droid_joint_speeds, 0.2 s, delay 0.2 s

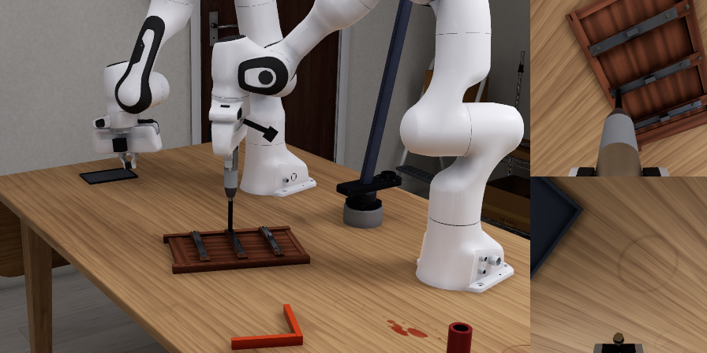R joints -14 10 -17 154 24 23 -90, 385 -561 69, -2 14 -99, -60 79 13, 2. L joints -63 -12 118 132 16 44 -1, 356 -68 207, -1 0 -100, 71 71 -1, 32. Camera 1359 1529 774, -54 -78 -31, -83 56 2

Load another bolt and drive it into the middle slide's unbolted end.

[0.23, -0.10, 0.21, 0.00, 0.46, 0.30, 1.08, 1.00, 0.00, 0.00, 0.00, -0.01, 0.00, 0.00, 0.00, 1.00]
